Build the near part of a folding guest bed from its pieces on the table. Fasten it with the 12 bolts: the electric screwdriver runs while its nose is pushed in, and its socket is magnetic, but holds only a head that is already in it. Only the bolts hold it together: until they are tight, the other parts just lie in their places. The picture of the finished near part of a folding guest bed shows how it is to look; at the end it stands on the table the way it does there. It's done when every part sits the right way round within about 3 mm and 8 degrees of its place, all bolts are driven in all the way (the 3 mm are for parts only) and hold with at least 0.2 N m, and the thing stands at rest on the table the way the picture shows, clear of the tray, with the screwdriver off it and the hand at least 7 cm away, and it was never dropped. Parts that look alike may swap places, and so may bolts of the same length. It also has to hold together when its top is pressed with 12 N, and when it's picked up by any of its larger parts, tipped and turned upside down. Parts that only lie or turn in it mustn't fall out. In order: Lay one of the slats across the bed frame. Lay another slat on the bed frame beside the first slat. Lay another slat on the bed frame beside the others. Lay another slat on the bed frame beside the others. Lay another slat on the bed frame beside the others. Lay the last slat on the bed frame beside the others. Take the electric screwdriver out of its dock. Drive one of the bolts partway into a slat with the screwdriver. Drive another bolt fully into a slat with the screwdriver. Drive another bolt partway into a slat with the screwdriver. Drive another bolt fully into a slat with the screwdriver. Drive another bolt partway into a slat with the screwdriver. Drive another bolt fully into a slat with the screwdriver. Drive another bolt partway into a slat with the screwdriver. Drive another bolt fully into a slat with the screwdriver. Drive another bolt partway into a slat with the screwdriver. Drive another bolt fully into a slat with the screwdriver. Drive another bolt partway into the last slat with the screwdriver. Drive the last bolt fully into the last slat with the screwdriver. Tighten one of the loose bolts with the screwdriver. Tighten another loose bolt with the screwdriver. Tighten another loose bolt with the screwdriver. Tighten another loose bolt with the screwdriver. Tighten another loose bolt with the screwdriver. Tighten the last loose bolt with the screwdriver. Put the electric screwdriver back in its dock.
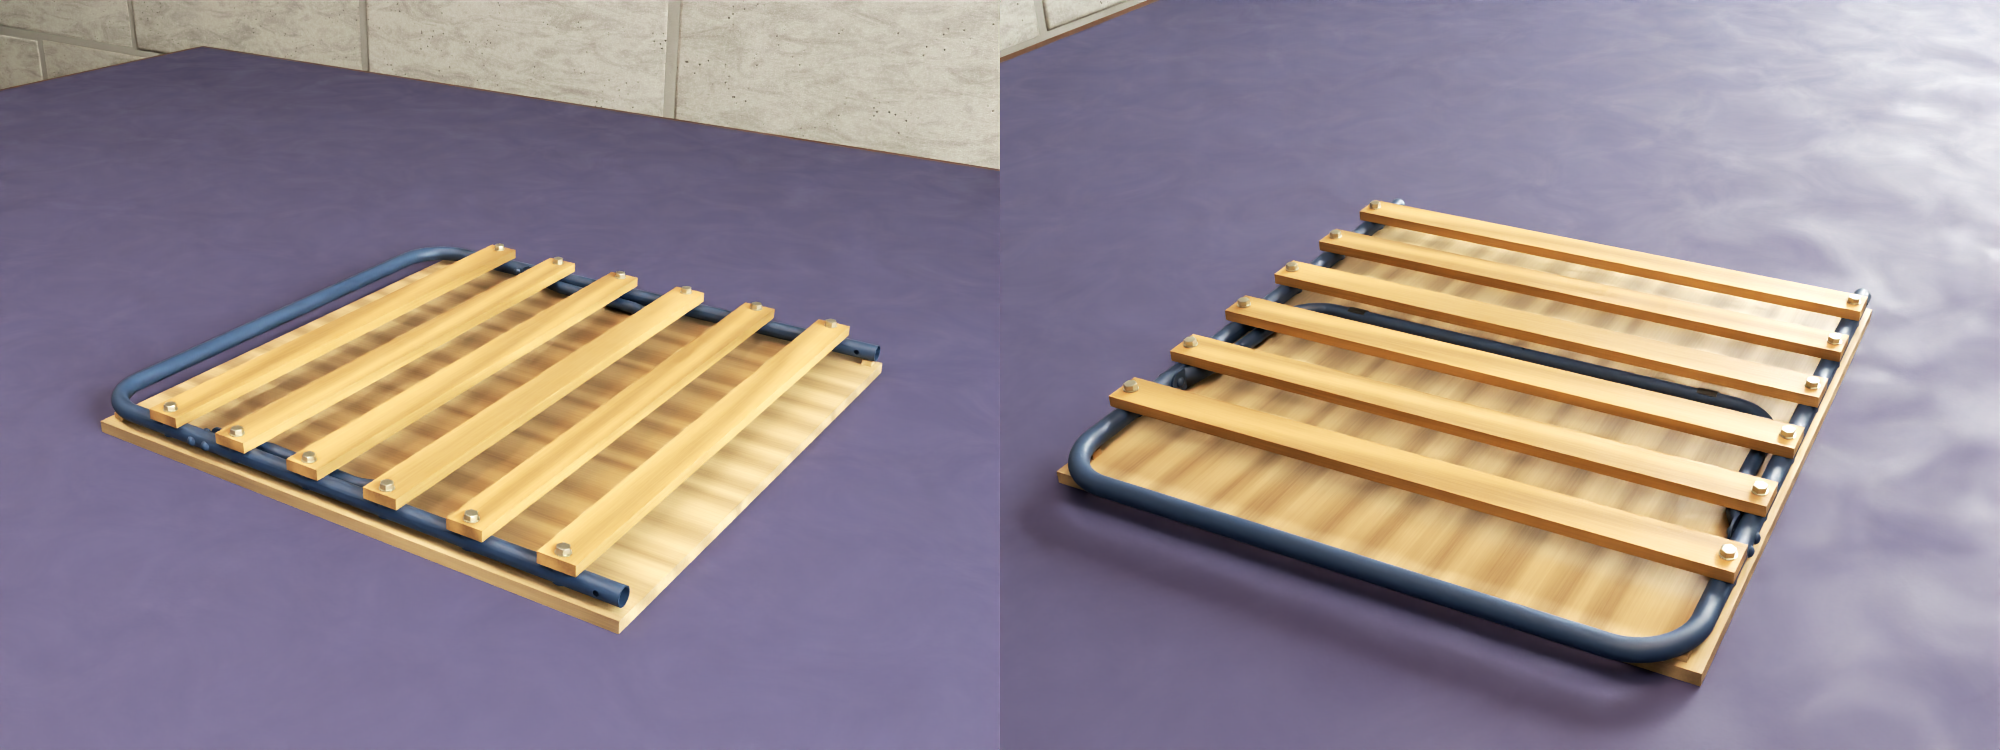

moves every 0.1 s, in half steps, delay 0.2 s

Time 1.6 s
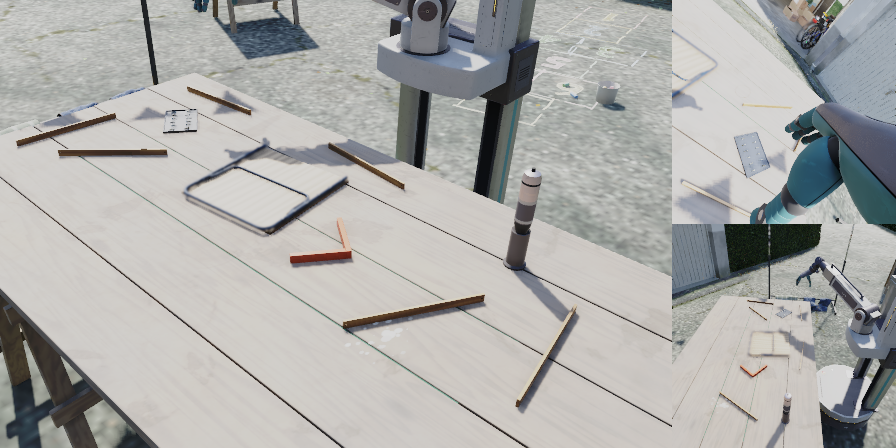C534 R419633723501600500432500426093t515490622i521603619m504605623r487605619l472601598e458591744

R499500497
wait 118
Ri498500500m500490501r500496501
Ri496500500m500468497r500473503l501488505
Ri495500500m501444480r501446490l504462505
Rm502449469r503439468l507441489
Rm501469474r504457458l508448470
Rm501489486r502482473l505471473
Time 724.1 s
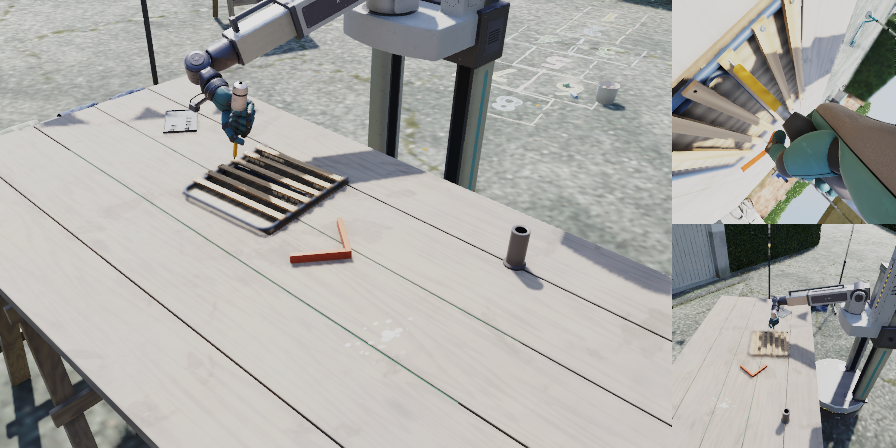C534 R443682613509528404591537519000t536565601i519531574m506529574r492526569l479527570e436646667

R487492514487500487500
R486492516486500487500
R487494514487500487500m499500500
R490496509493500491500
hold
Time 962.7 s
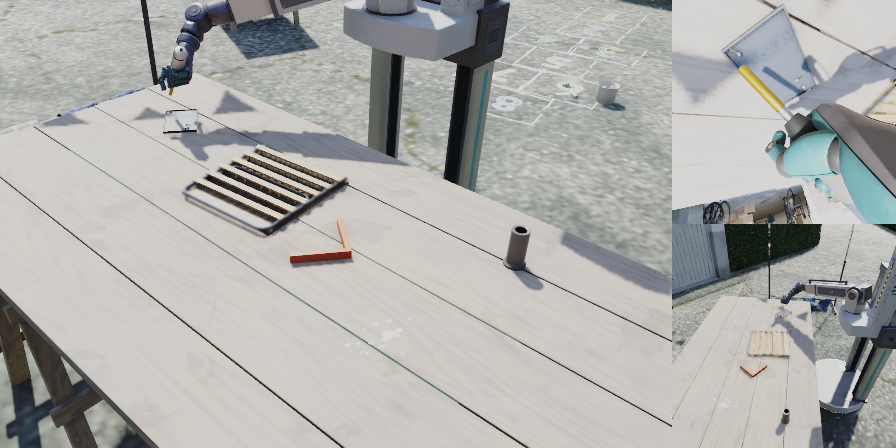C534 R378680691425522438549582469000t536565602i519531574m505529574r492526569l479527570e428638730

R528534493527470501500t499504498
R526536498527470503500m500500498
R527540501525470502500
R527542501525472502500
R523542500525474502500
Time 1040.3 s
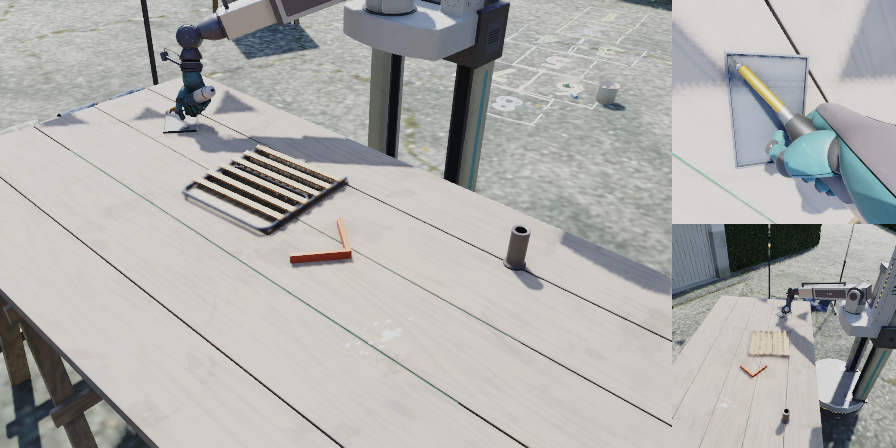C534 R392704687469558425545579542000t536565602i519531574m505529574r492526569l479527569e422645715

R499502502
R499502502
R497502501503498499500l503501478
R498502499
Rt498504498
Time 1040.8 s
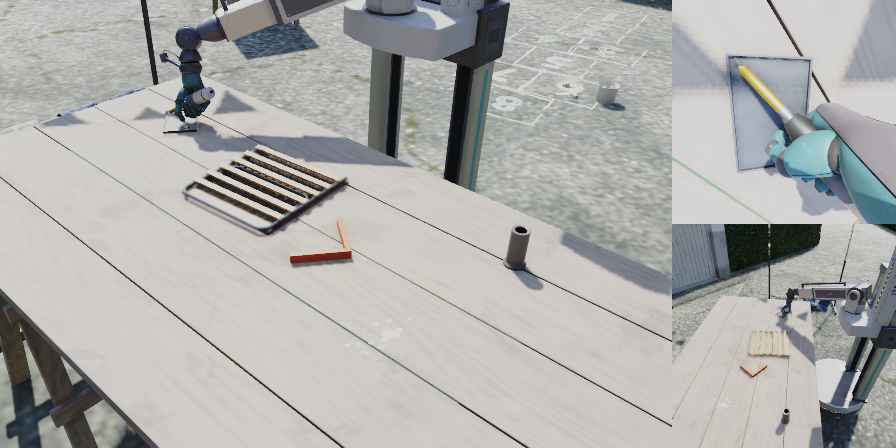C534 R392706687468558425545579542000t536565602i519532574m506529574r492526569l479527569e422646716

R497500501
hold
R497500503m499500499
hold
hold
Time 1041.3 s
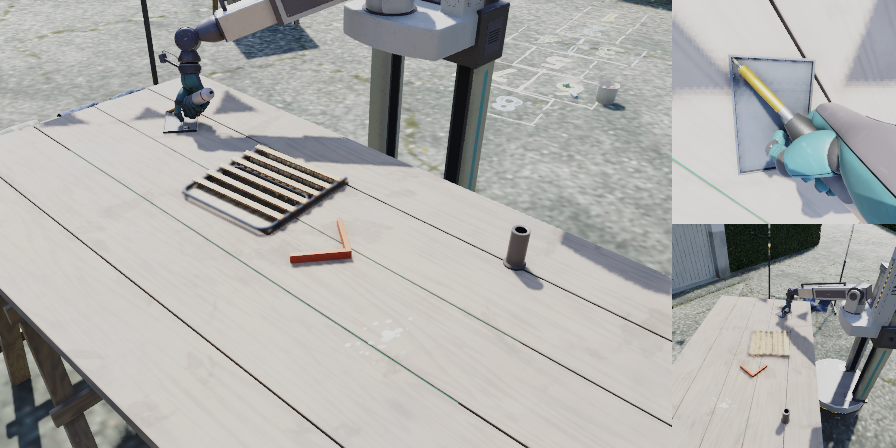C534 R391706688469559425544579543000t536565602i519532574m506529574r492526569l479527569e421646715

Ri501499491
R497498501
hold
hold
Rm501500499l503501477
hold
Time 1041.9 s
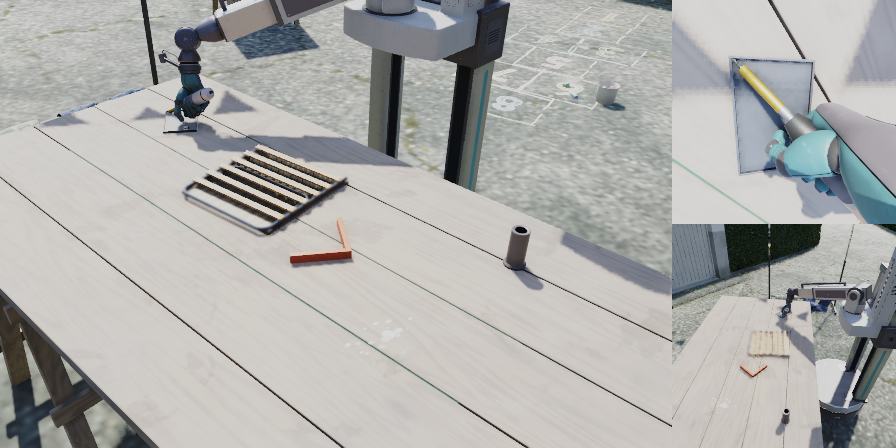C534 R391706688469559425544579543000t536565602i519532574m505529574r492526569l479527569e421646715

hold
R497498501497502501500
R496496501490506505500
R494494500484510509500
R492492499483512511500
R492492499481514512500
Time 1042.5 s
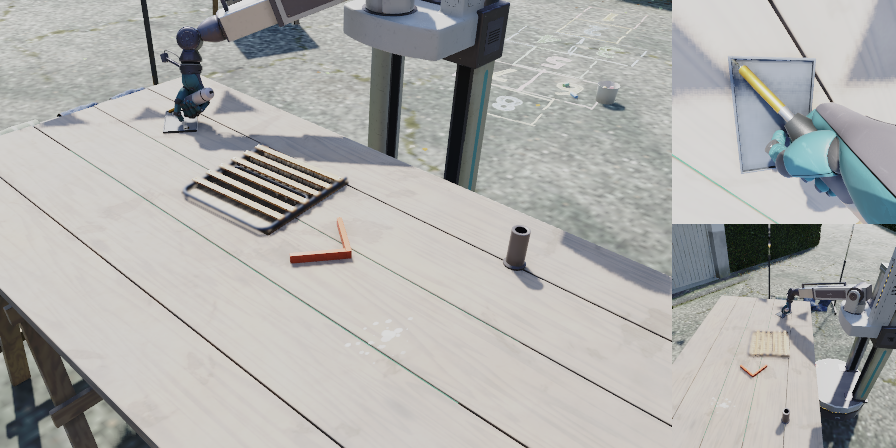C534 R391705688465554424543582538000t536565602i519532573m506529574r492526569l479527569e422647717

R492492499481514512500
R493492502481512512500l504501477
R493492502481512512500l503501477
R493492502483514513500
R495492502483514513500t497503498m499501498l504501477
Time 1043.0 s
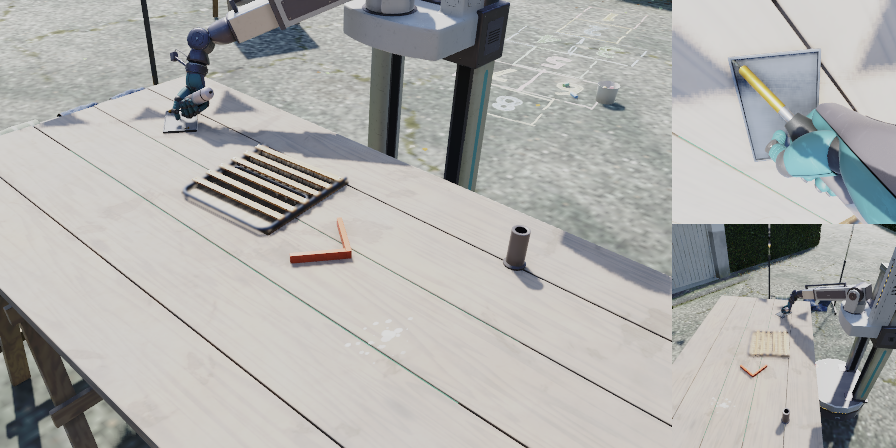C534 R388703687450536421536591519000t536565602i519532573m506529574r492526569l479527569e429649722

R495490502481512512500i501498492l503501477
R495490502481512512500
R495492502482514511500m500500499l504501477
R495492502482514511500l504500478
R497492503481514512500
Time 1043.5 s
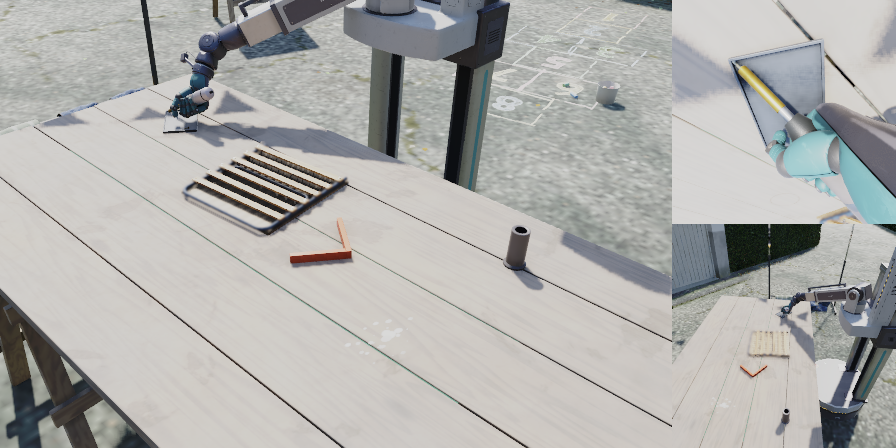C534 R386700688437517424525597500000t536565602i519531574m505529574r492526569l479527569e435653725

R497492503481512512500
R497492503482512511500t498504498
R496492505482514511500m501500499
R496492505482514511500
R499494504482512511500i501499491
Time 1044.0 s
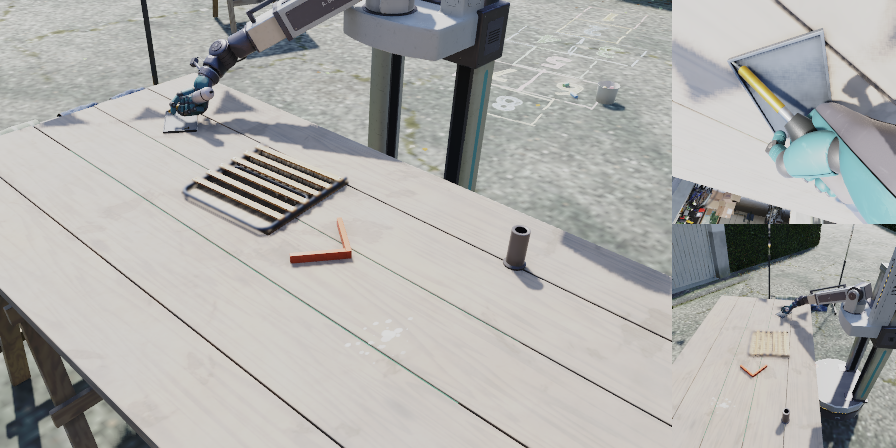C534 R385697689428496431513597482000t536565602i519531574m505529574r492526569l479527569e441659728

R498494506483512513500l504500479
R498494506483514513500
R498494506482514511500
R499494504482512511500
R499494504482512511500l504501479
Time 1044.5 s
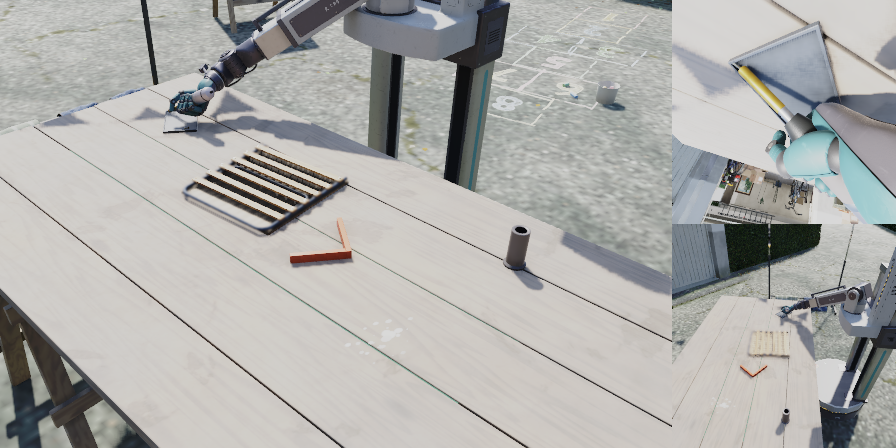C534 R384694690422477442497594465000t536565602i519531574m506529574r492526569l479527569e447665728

R498494506482514511500
R500494506482514511500m499499499
R501494504482512511500t499504498l504501480
R501494504481512512500
R500494506481514512500r501503484l503501480
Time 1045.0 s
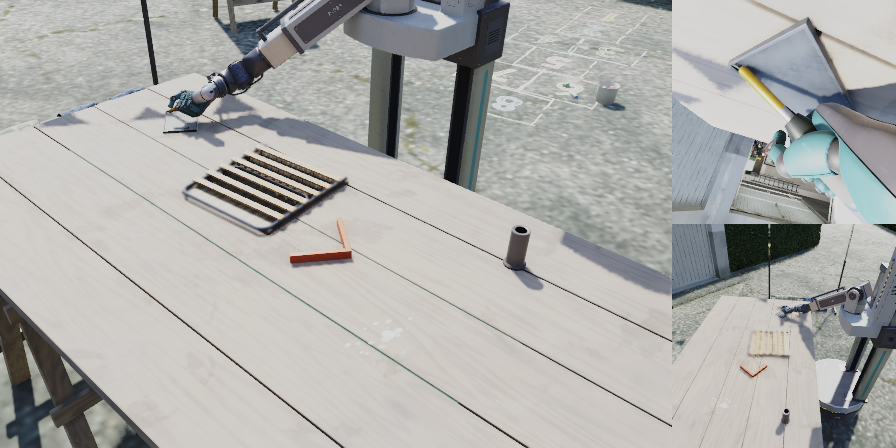C534 R384691693420459457482586452000t536565602i519531573m505529574r492526569l480527569e451672727

R500494506482514511500
R500494506482512511500m500500498
R500496506484512509500r500503484
R499496504492508506500
R497498501500502500500m501501499l503501481
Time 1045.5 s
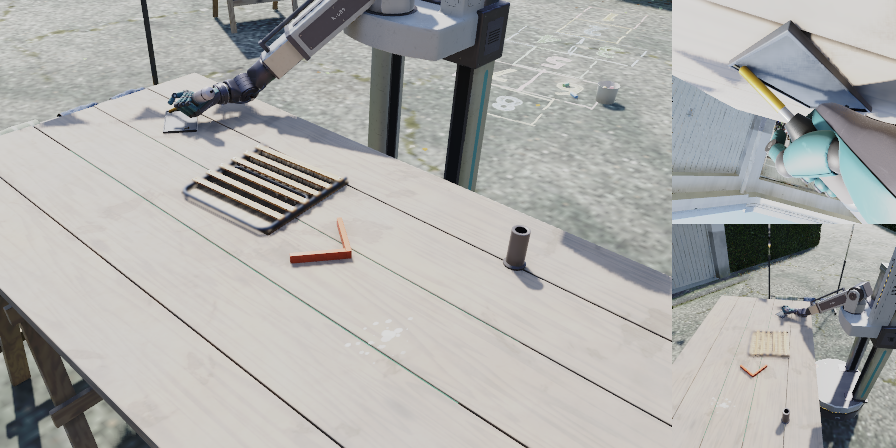C534 R384689695422444474466574441000t536565602i519531573m505528574r492526569l479527569e454679725

R496498499504496495500i500500492
R494498498509494493500
R495498496512492489500
R495498496512490489500
R497500497511492493500i501499492r499503484
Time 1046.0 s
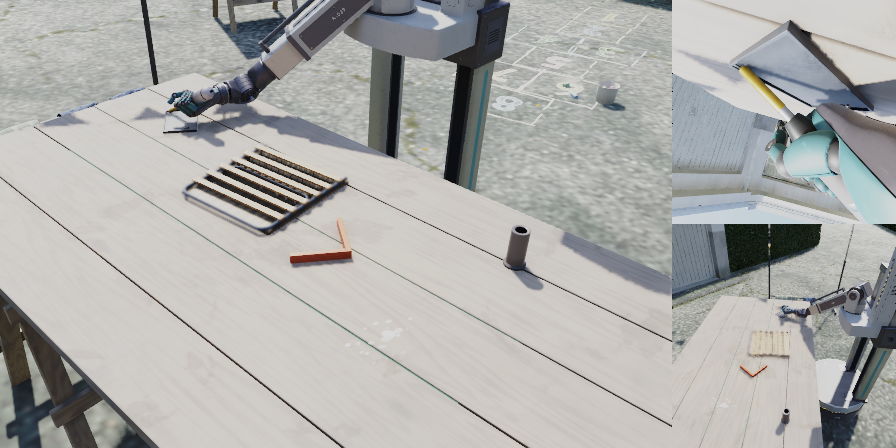C534 R384689695421445473467575442000t536566601i519532573m506529574r492526569l479527569e454679724

R496500499508496496500t498503499
R498498499l504501481
R499496497
R501494496l504501482
R504490495m499500499
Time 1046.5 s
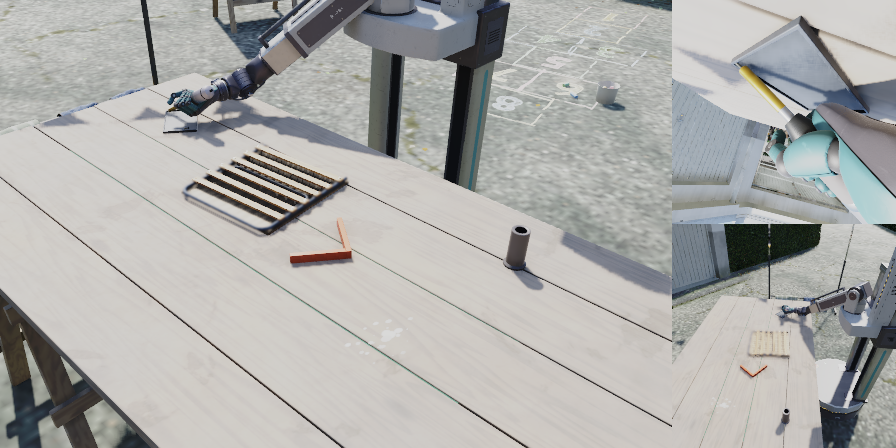C534 R384689694420449467472579445000t536565602i519532573m506529574r492526569l480527569e453676726

R504486495501500496500l503501482
R504486495
R501490496m500499499
hold
hold
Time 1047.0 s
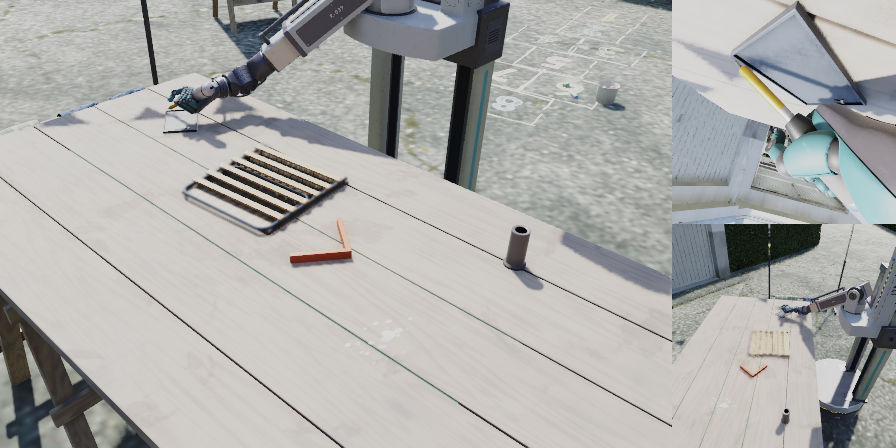C534 R385687694420450467473579445000t536565602i519532573m505529574r492526569l479527569e454674725

Rr500503484
Rt497503498
hold
hold
Rm501500498
Ri501498493l503501483
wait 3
Rm500501499
hold
hold
Rt498503498i501499492
hold
hold
Rm499500498
hold
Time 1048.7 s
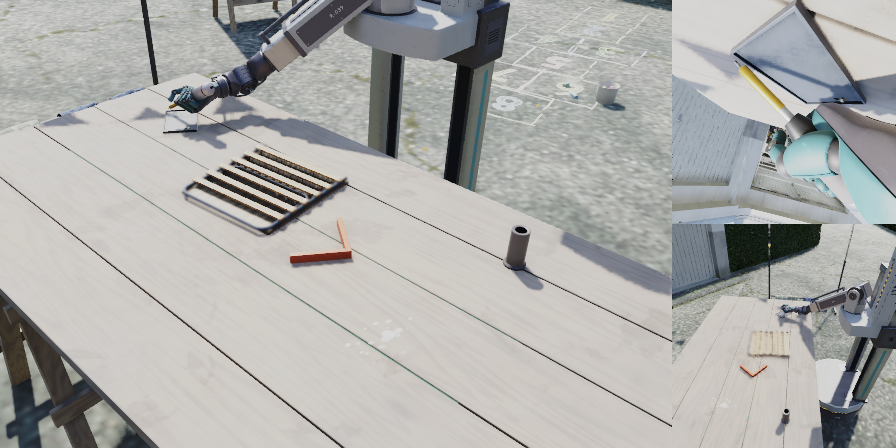C534 R384686694420450467473579445000t536565601i519531574m506529574r492526569l479527570e454673725

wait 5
Rm501499499
Rt499503499
hold
hold
hold
Rl503500484
Rm500500499
hold
hold
hold
Rm499501498
hold
R503496492501498496500
R513490481502494494500
R524482462503490491500l504501484
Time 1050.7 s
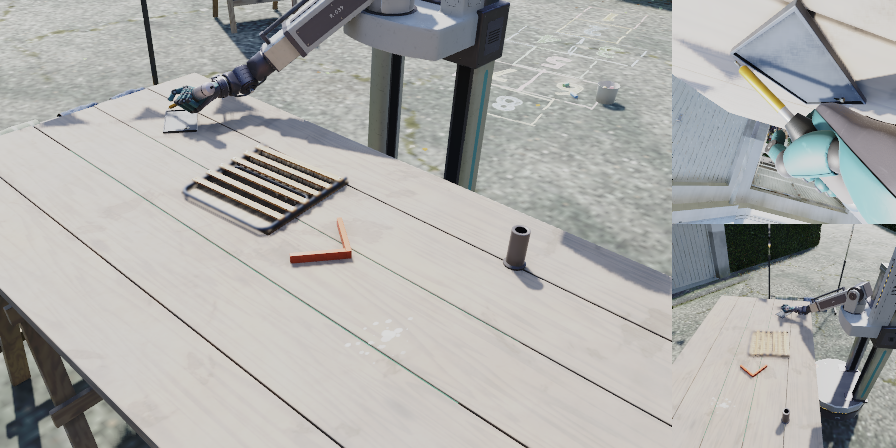C534 R385686694420450467473579445000t536565602i519531574m505529574r492526569l479527570e454673725

R535474442507484486500t498504498
R541468425510480482500m501500499
R539470412511478481500
R535472404511476481500
R530474402511474481500l503500484
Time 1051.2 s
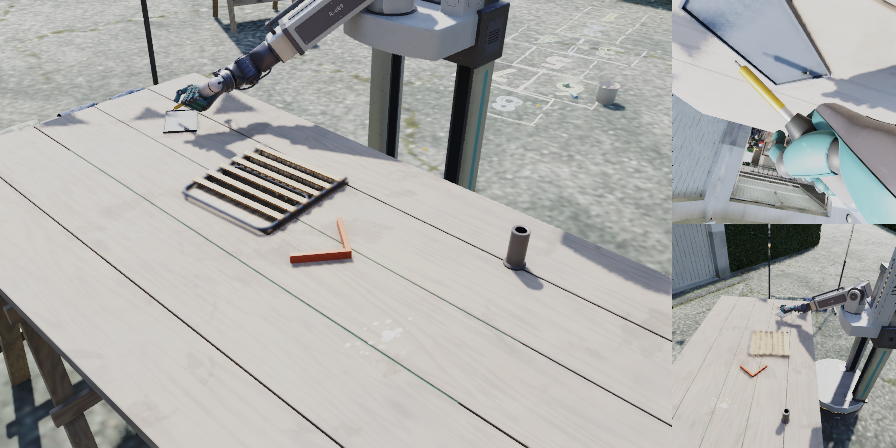C534 R393681680421460454488584447000t536565602i519531574m505529574r492526569l480527570e458664720

R530476400511474481500
R532478401511476481500
R538480403511476481500
R545482406511474481500
R553484408511474481500
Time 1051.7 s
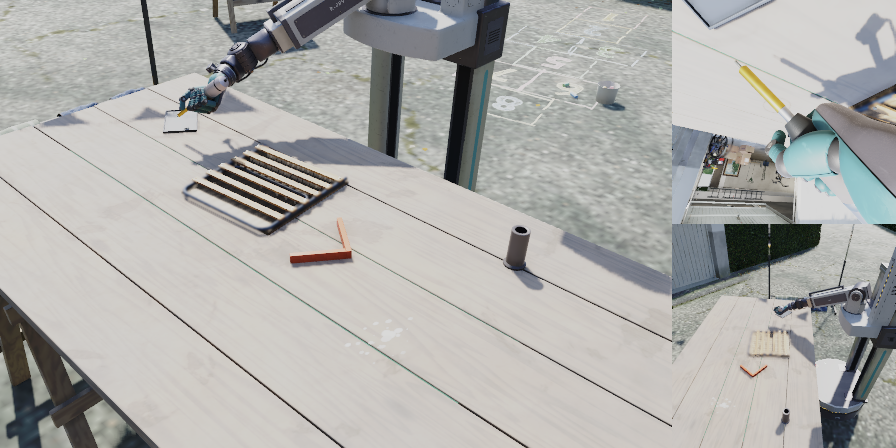C534 R402676653427477435512589455000t536565602i519531574m506529574r492526569l479527570e458651705

R558484412511476481500t498504497
R563486416511476481500m500499499
R568488420511476481500
R572490426511476481500
R575488429509476480500m499500498
